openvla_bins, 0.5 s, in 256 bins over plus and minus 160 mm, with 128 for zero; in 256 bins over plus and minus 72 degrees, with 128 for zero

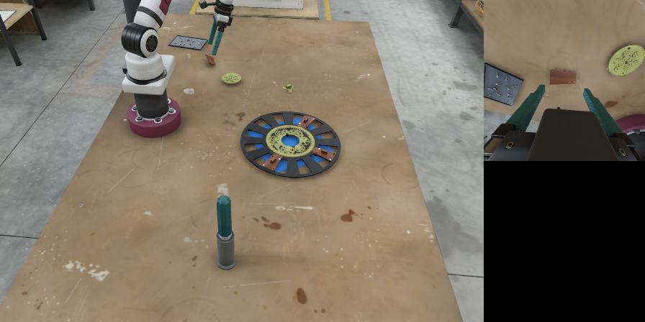R -115 -448 1525, -31 74 60, 22 67 -71, 79. Camera 1563, 0 -72 -69

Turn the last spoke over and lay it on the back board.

127 127 129 128 128 128 251
